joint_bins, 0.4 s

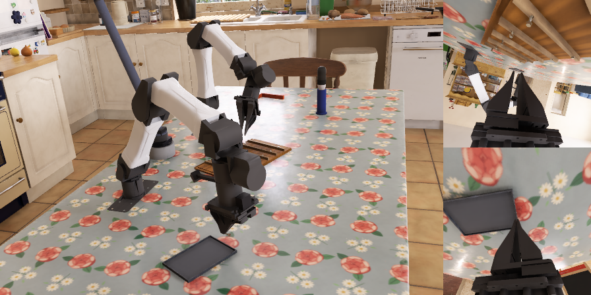R joints -28 37 72 67 88 -4, 416 -481 806, 7 1 -100, 40 92 4, 2. L joints 29 -2 125 25 44 -41, 302 50 847, -2 -80 -59, 99 6 -12, 12. Camera 767 -1321 1389, -34 86 -38, 94 34 -7

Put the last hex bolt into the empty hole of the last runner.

147 99 155 121 97 110 1 141 176 76 130 82 144 41
